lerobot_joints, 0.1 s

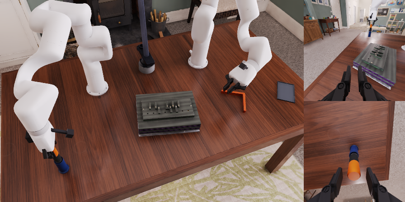R joints -11 11 -20 109 4 61 -113, 507 -586 960, 0 -1 -100, 99 -17 0, 54. L joints -44 1 22 144 79 79 -144, 470 258 960, 33 -91 -26, -94 -34 1, 16. Camera 1114 -388 1861, -60 23 -77, 35 94 1
{"right_j1.pos": -11.0, "right_j2.pos": 10.6, "right_j3.pos": -19.9, "right_j4.pos": 109.4, "right_j5.pos": 3.7, "right_j6.pos": 60.7, "right_j7.pos": -112.5, "right_grip.pos": 61, "left_j1.pos": -44.3, "left_j2.pos": 1.1, "left_j3.pos": 21.7, "left_j4.pos": 144.1, "left_j5.pos": 78.9, "left_j6.pos": 78.9, "left_j7.pos": -144.1, "left_grip.pos": 18}

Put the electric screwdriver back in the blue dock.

{"right_j1.pos": -11.1, "right_j2.pos": 9.5, "right_j3.pos": -19.9, "right_j4.pos": 105.6, "right_j5.pos": 3.1, "right_j6.pos": 65.8, "right_j7.pos": -112.1, "right_grip.pos": 60, "left_j1.pos": -44.3, "left_j2.pos": 1.1, "left_j3.pos": 21.7, "left_j4.pos": 144.1, "left_j5.pos": 79.0, "left_j6.pos": 78.9, "left_j7.pos": -144.0, "left_grip.pos": 18}
